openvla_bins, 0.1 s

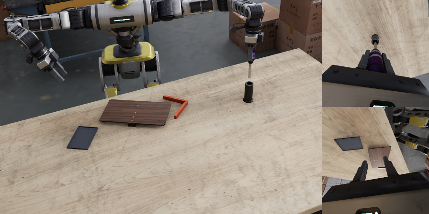R -437 -137 1782, 54 69 48, 4 -59 81, 46. L 402 -228 1790, 7 80 59, 34 -58 74, 33. Base. Camera 1139, -7 -81 -59

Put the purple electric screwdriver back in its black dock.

128 128 128 128 128 128 106 128 130 129 128 128 128 35 128 128 128
